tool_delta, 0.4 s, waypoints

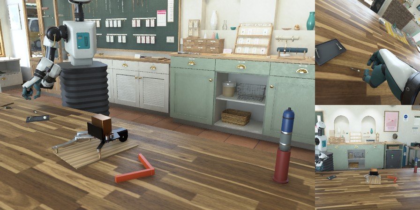R -725 402 1558, 7 100 -7, -78 0 -62, 4, tips 18 33 106, 18 61 108, 7 43 74, -10 40 65, -21 39 59. Base. Camera 474, 0 27 96, 100 0 0

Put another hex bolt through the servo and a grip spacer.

R509500570500500495501t500500500i500500500m500500500r500500500l500500500 B500500500
